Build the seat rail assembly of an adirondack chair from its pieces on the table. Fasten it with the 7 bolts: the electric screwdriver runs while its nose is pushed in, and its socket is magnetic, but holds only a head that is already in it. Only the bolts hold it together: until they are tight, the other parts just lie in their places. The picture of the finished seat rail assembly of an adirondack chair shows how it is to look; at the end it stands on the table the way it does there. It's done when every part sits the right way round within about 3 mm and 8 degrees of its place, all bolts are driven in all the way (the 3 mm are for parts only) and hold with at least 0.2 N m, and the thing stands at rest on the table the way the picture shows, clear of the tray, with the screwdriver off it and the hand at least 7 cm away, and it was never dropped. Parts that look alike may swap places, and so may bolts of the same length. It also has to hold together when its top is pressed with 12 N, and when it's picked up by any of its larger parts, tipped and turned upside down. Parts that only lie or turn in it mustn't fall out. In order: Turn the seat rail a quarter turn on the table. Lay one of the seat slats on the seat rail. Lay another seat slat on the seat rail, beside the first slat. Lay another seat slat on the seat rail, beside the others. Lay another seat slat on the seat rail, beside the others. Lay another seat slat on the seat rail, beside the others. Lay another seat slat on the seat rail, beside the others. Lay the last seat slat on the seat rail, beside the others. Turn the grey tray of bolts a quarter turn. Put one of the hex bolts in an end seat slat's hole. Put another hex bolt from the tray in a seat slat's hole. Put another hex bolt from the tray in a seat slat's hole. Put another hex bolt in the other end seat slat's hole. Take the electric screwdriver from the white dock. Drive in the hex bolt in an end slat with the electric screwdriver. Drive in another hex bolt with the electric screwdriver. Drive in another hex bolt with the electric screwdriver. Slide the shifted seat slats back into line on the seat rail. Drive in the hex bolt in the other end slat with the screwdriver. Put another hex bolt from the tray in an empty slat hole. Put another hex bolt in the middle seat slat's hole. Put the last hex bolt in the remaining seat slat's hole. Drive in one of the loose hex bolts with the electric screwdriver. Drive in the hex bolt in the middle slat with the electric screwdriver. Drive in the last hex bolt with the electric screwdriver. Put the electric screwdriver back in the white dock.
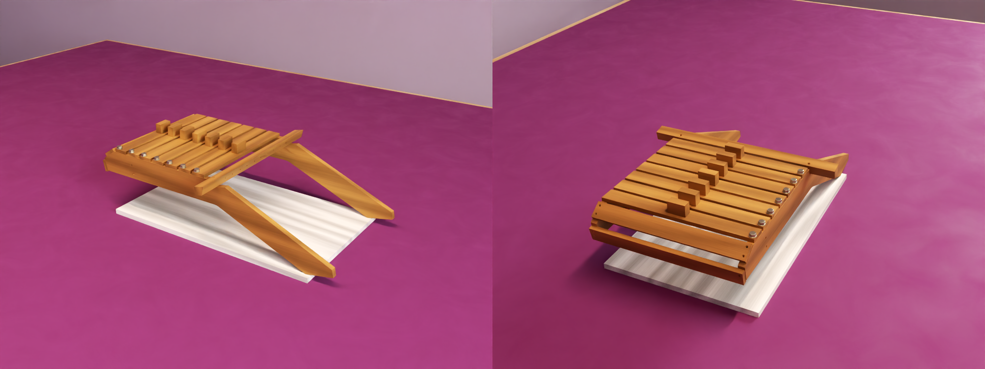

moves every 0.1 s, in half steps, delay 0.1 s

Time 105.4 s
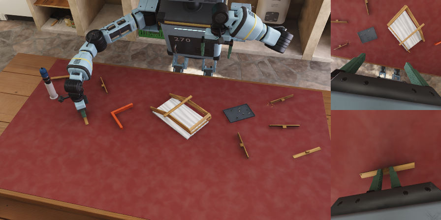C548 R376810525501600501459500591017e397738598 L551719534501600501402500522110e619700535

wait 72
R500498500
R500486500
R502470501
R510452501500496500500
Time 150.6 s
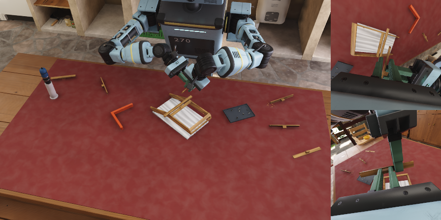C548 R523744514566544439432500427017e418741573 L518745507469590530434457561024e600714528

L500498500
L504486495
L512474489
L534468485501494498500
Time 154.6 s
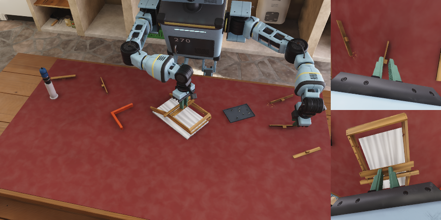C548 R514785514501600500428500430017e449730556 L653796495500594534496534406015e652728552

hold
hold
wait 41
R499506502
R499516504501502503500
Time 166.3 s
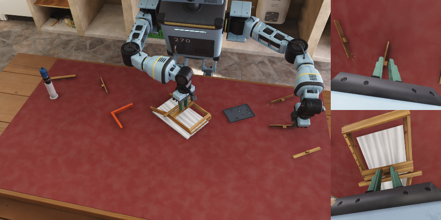C548 R514787515499600500428500431025e449731556 L653800496500594534496534406015e652729553

R503462499 L508538515
R502470501 L501528509
R500482500 L498522506
R500492500 L498518506
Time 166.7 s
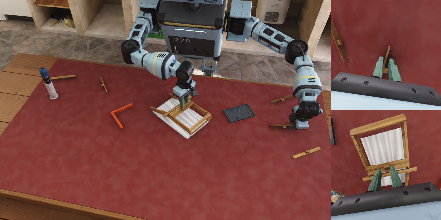C548 R514780515499600500428500431025e449727556 L654807499500594534497534406015e653732554

L501512504
L501504503
hold
L500500500500500500484
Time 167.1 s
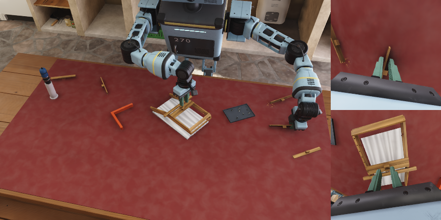C548 R514779515499600500428500431025e449727556 L654809500500594534497534406015e654732555

hold
hold
hold
hold
hold
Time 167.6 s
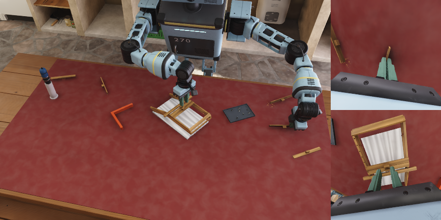C548 R514779515499600500428500431025e449727556 L654809500500594534497534406002e654732555

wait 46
R500500500500500500505
R500492506501502496500 L500490500
R502478515502504494500 L499474497
R506462529504508489500 L487456502503504503500
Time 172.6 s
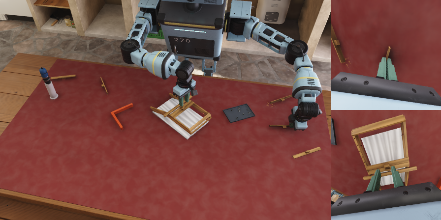C548 R515779516500600501427501431030e449727556 L654808500500594534497534406002e654732555

R511448539506512481500 L469446513506510506500
R512436543510516474500 L449444524509516511500
R513428546513520471500 L430450531514520515500e505480504
R515428546516522469500e460492515 L420458534517524518500
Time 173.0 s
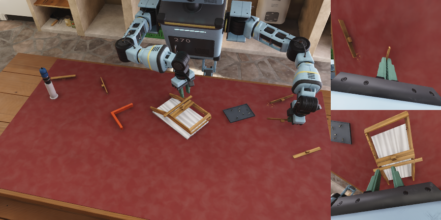C548 R516768523514599504423513438030e442725558 L648798502499593537489537408002e656729557

R515430546518522468500 L417462533518528522500
R512428548520522469500 L419466531518528524500
R510432549522522469500 L423478531519528527500
R512430550520520470500 L427476528518530529500
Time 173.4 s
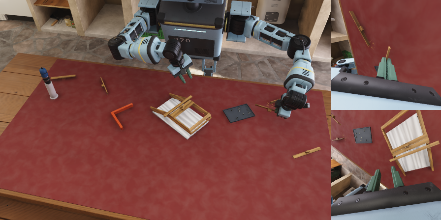C548 R519752533537592512420539455030e434724562 L631789510494587549465545417002e655726556

R512432550521516473500 L428474528518530531500
R514438548518512476500 L428472530518528531500
R516448545514510481500 L430472531517528533500
R518470535509506490500 L428474530518528535500
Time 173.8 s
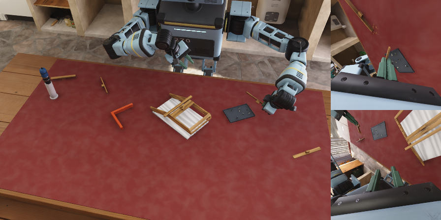C548 R522738544557580518425560472030e427725565 L615784516488577562439544434002e652727552

R521498521 L426476529518526537500
R518510510 L426476529515526538500
L429472526515524538500
R502502501 L429472526515522540500e475508480
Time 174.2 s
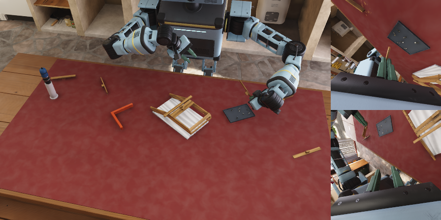C548 R526735549561577519427564477030e428726565 L600778523483565574417531454002e647729548

L427472526516522543500
L428474524514520542500
L430478524514518542500
L432476525514516544500
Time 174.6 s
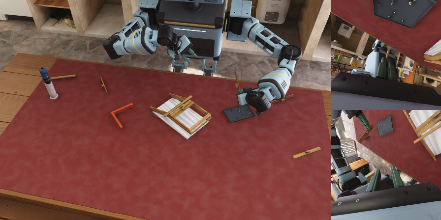C548 R526735549561577519427564476030e428726565 L584772528478550584405507471002e641732544

L430472524514514544500e472516483
L427470526512514543500
L424470529512512543500
L422470528512510543500
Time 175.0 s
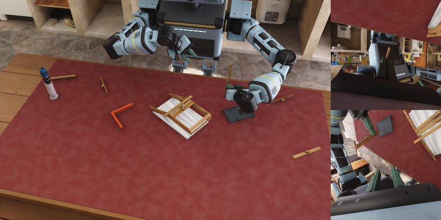C548 R526735549561577519427564476030e428726564 L569766533475534591404478482002e635736540

L423468526510508543500e463522484
L423468526510506541500
L422468530510504541500
L420470530509502538500e458526487
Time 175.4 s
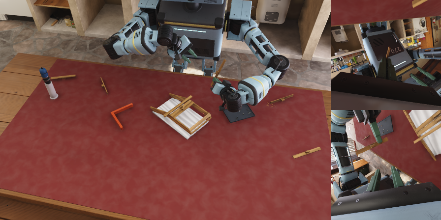C548 R526735549561577519427564476030e428726564 L552759539472518594415450485002e627742537

L420466528508502536500
L427470528507500531500
L433478525507500525500
L448484519505500518500e464512493
